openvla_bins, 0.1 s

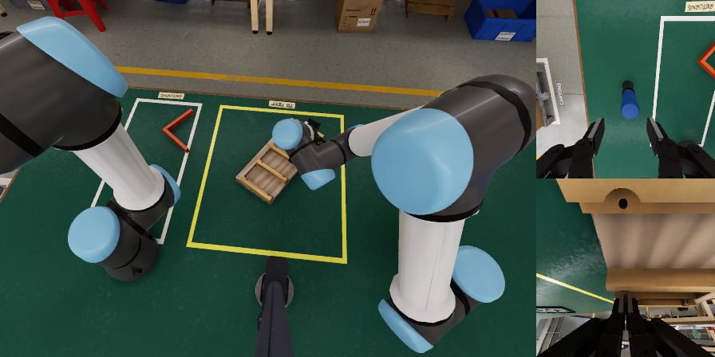R 158 -140 976, 40 -10 91, -79 -54 29, 2. L -657 -237 772, 0 47 88, 99 9 -4, 58. Camera 845, 0 -47 -88

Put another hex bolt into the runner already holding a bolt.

128 129 129 128 128 128 0 128 128 128 128 128 128 173
